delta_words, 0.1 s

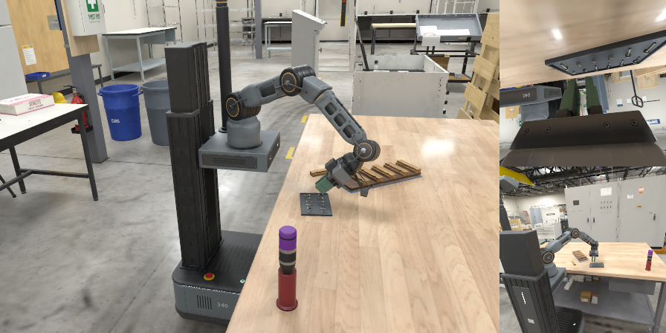R 221 566 1179, -69 71 14, -20 0 -98, 13. Base. Camera 616, -1 38 92, 100 3 0

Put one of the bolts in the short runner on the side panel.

R down 2 B500500500
